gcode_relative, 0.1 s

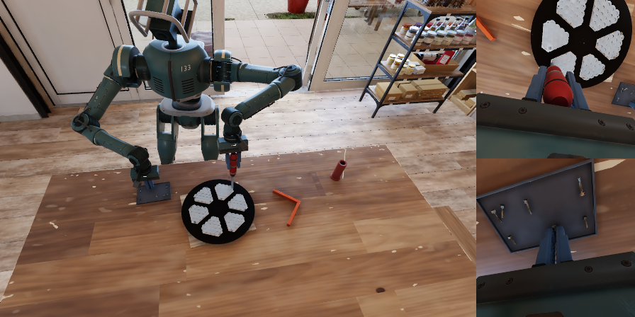R 444 -95 15, 0 0 -100, 20 -98 0, 4. L 454 278 204, 26 6 -96, 24 -97 0, 30. Base. Camera 1100 283 983, -66 1 -75, -2 100 4

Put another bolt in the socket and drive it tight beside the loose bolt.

T1 G91 G1 X0.6 Y0.1 Z0.0 A0.0 B0.0 C0.0 S7.2
T2 G91 G1 X0.0 Y0.0 Z0.0 A0.0 B0.0 C0.0 S0.0
